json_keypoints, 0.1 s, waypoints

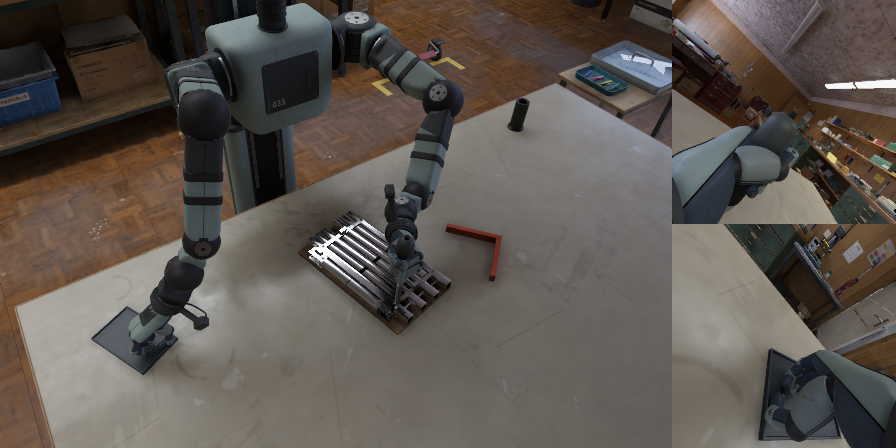R 432 -499 0, 0 0 -100, -9 -100 0, 4, tips 15 27 90, 15 51 91, 5 37 62, -8 34 55. L 635 -90 193, 26 -96 10, -96 -27 -8, 0, tips 31 -55 85, 16 -28 62, 5 -27 61, -7 -24 56. Base. Camera 1101 -506 939, -59 38 -71, 54 84 1
{"right": {"points": [432.3, -498.5, 120.1, 433.1, -486.7, 0.1, 430.9, -510.5, 0.1], "thumb": [14.8, 27.5, 90.3], "index": [15.3, 51.3, 91.1], "middle": [5.1, 36.7, 62.3], "ring": [-8.4, 33.9, 55.4]}, "left": {"points": [604.1, 25.0, 181.5, 625.9, -92.9, 192.5, 645.1, -87.6, 194.0], "thumb": [30.6, -54.9, 85.4], "index": [16.3, -28.3, 61.7], "middle": [4.6, -27.2, 61.2], "ring": [-7.4, -24.3, 56.3]}, "base": [0.0, 0.0, 0.000]}

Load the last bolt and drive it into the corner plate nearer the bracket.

{"right": {"points": [432.5, -498.9, 118.3, 433.0, -488.8, -1.6, 431.1, -508.7, -1.7], "thumb": [14.8, 32.5, 90.3], "index": [15.3, 47.3, 92.1], "middle": [4.7, 36.6, 61.9], "ring": [-8.3, 33.9, 55.4]}, "left": {"points": [604.7, 24.3, 182.0, 626.0, -93.8, 192.6, 645.2, -88.5, 194.2], "thumb": [28.7, -60.9, 82.4], "index": [18.4, -36.4, 43.7], "middle": [4.8, -37.2, 46.2], "ring": [-8.3, -35.9, 45.1]}, "base": [0.0, 0.1, 0.000]}
